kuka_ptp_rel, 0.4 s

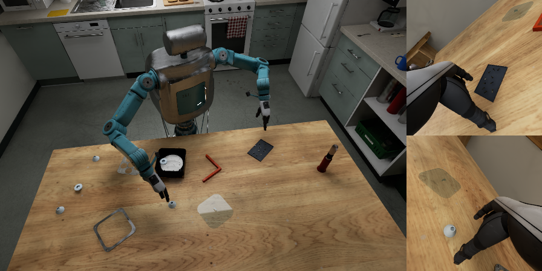R joints 44 58 -24 89 61 -65 8, 572 -422 876, -1 5 -100, 100 9 -1, 59, tips 15 -5 125, 15 93 126, 7 44 74. L joints 42 64 -33 122 58 -70 31, 482 279 897, -4 -6 -100, -96 27 2, 69, tips 15 10 124, 16 -104 124, 6 -44 74. Torso joints 254. Base. Camera 1156 -525 1902, -57 34 -75, 53 85 -3

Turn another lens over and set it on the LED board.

R: PTP_REL {A1 -1.70, A2 -5.21, A3 0.41, A4 -8.87, A5 2.53, A6 5.40, A7 -1.97}
R: GRIP(38.3)
R: SET_thumb({thumb_x 0.2, thumb_y 9.2, thumb_z -7.2})
R: SET_index({index_x 0.0, index_y -12.3, index_z -17.8})
L: PTP_REL {A1 5.82, A2 -12.60, A3 -1.32, A4 -16.30, A5 17.53, A6 -4.71, A7 -3.85}
L: GRIP(56.0)
L: SET_thumb({thumb_x -0.7, thumb_y -3.6, thumb_z 0.5})
L: SET_index({index_x -1.0, index_y 5.7, index_z 0.5})
L: SET_middle({middle_x 0.0, middle_y -0.1, middle_z 1.3})
